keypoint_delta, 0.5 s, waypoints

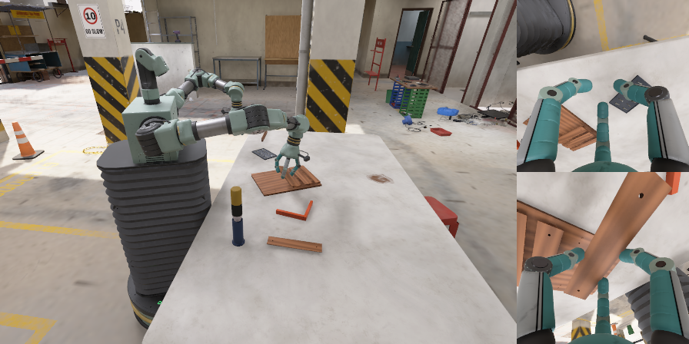R 120 594 1114, -22 97 -5, -93 -23 -29, 53, tips 0 -37 147, 29 17 146, -28 17 146. L -122 532 1515, 0 100 0, -20 0 98, 36, tips 0 26 147, 22 -13 146, -22 -13 147. Base. Camera 702, 0 47 88, 100 0 0

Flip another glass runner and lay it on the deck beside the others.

R467534580523492504549517511t500508498i499495499m501495499 L500500500499500505501500496t500499500i499500500m500500500 B500500500
